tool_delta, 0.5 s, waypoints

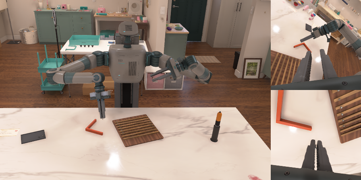R -193 883 1342, 13 90 -42, 97 -20 -14, 6. L 130 627 1419, -91 42 -3, -33 -65 69, 24. Base. Camera 1775, 1 45 89, 100 -3 0

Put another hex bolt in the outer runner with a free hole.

R584601499504518423494 L500500499500500500500 B500500500
